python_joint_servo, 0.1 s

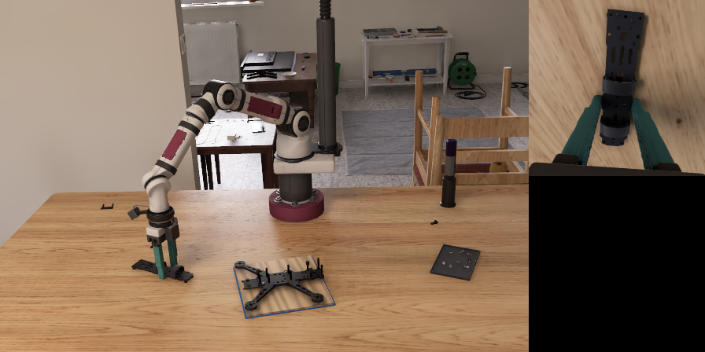R joints 41 57 77 -15 54 -120, 371 -320 15, -1 0 -100, -91 41 0, 40. Camera 1703 94 830, -92 -10 -38, -9 99 -6
arm.servo_j([0.709, 0.988, 1.348, -0.259, 0.943, -2.099])
arm.gripper.move(0.040)

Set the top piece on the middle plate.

arm.servo_j([0.709, 0.979, 1.350, -0.262, 0.951, -2.102])
arm.gripper.move(0.030)
